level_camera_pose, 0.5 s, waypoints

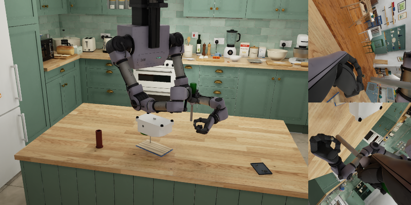R 277 514 1532, 95 14 27, -30 32 90, 0, tips 33 78 94, 26 110 122, 5 36 69, -10 31 66, -25 27 67. L 230 671 1520, -99 -10 -14, -6 -58 81, 0, tips 15 -39 108, 21 -51 109, 5 -44 67, -12 -42 59, -28 -39 54. Base. Camera 901, 0 33 94, 100 -1 0
R569629633595514527470532590000t500500500i500500500m500500500r500500500l500500500 L557668630401490486494442581000t500500500i500500500m500500500r500500500l500500500 B500500500

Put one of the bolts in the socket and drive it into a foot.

R569628633595514527470532590000t500500499i500500499m500507490r499509483l498510478 L557668630402490481490442581000t501497499i500504498
